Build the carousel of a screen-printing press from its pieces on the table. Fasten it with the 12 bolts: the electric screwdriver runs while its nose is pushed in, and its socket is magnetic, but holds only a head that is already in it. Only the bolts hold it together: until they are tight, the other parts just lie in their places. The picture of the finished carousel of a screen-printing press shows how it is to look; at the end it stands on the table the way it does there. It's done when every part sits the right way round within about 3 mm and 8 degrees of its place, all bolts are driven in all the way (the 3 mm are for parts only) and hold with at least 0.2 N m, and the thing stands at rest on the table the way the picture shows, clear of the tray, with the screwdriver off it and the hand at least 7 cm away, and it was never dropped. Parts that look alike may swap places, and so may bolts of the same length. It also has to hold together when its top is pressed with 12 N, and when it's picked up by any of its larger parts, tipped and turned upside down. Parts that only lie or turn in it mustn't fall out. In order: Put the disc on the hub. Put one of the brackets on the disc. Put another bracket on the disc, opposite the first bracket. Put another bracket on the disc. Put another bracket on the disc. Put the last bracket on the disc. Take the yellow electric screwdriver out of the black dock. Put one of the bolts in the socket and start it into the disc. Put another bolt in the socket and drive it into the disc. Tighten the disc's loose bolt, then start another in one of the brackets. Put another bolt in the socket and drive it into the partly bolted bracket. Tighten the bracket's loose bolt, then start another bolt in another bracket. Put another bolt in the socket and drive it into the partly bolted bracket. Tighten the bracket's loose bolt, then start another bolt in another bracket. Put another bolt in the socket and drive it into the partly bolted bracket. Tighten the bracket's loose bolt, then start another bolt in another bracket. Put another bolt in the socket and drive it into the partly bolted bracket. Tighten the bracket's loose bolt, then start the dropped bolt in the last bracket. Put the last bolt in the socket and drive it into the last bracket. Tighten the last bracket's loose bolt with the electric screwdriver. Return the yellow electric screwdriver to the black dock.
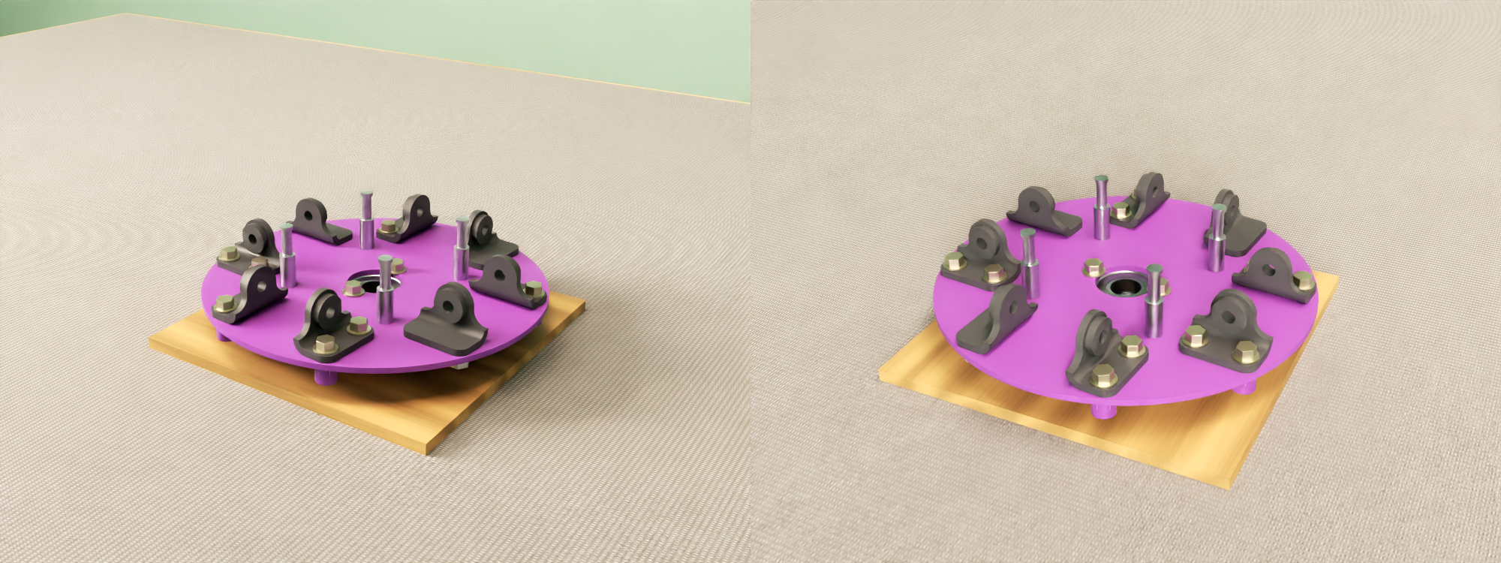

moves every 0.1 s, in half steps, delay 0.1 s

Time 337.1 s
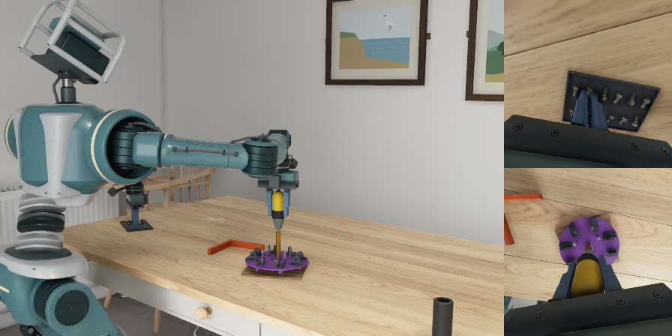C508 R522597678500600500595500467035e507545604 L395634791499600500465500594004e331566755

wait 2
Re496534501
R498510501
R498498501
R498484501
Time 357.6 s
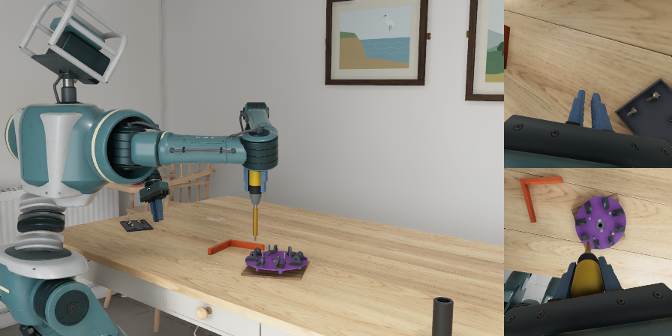C508 R509577666499600501595501467035e506538590 L416624781515592463428536559012e348568756

R569514435 L448514579541548505500
R555524447 L449512577540546507500
R527538471 L453510570533542507500
R507548490 L463510559527534507500
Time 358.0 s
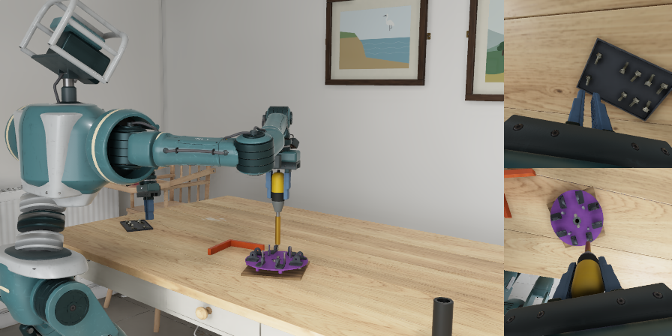C508 R522581653499600501594501467035e503540581 L405627798503599488452512587012e345565757

R500540500 L476506540518524505500
R500526500 L486502525511514503500
R500510500
L499500502502500501500
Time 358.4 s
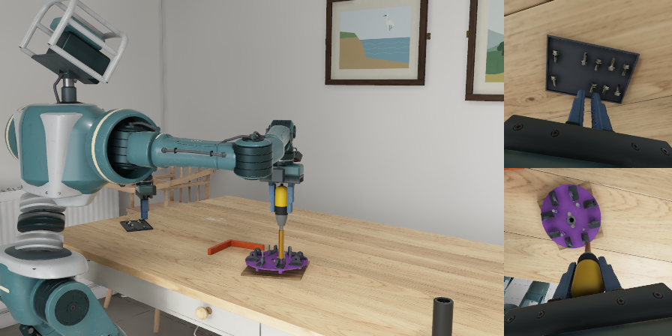C508 R523589653499600501595501467035e503542580 L400629806499600499466500594012e345564757

R498498501
hold
hold
hold
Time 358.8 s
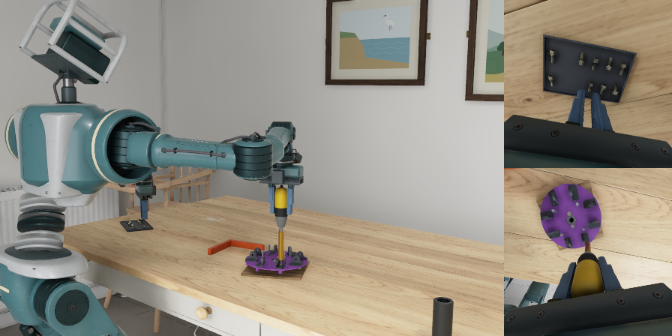C508 R522589653499600501594501467035e503542580 L400629806498600500466500594012e345564757

hold
hold
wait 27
L500502500
R498500499 L498510501
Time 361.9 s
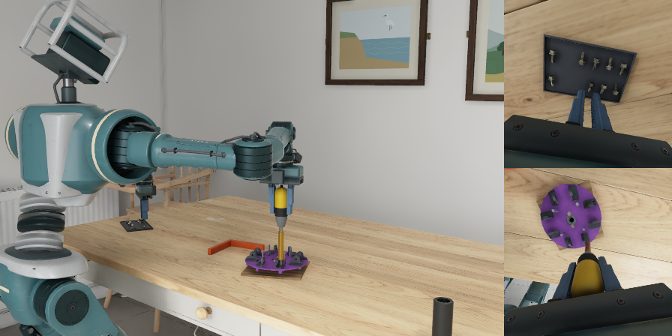C508 R522589653499600501595501467035e503542580 L400629806499600500466500594012e345564757

R498504499 L496518499
R498504499 L496520499
L498518499
R500500500 L500512500
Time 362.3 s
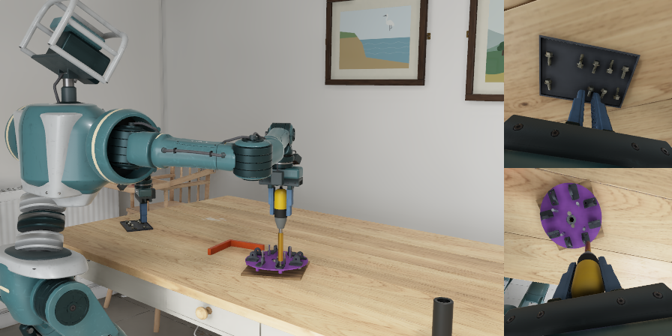C508 R522590653499600501595501467035e503542580 L400633805499600500466500594012e345566757

L500508500
L500506500
L501506502
hold
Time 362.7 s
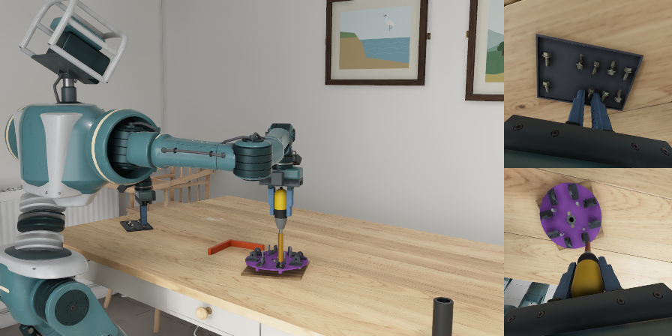C508 R522591653499600501594501467035e503542580 L400634806499600500466500594012e346566757

L500502500
hold
L500500500500500500488
hold
hold
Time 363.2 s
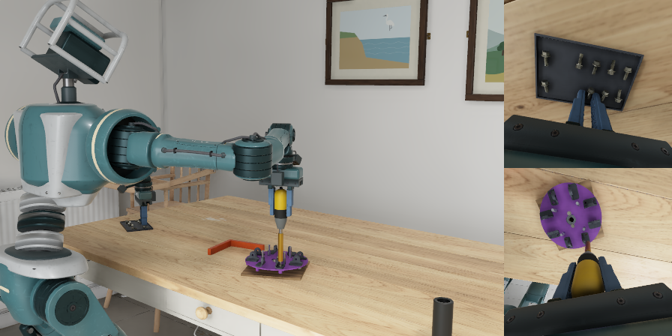C508 R522591653499600501594501467035e503542580 L400634806498600500466500594005e346566757

hold
hold
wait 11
R500502500
R500506500
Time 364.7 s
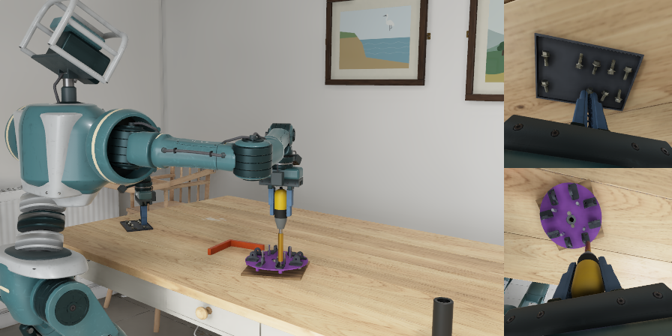C508 R522591653499600501595501467035e503542580 L400634806498600500466500594004e346566757

R500506500
R500506500
R500506500
R500506500
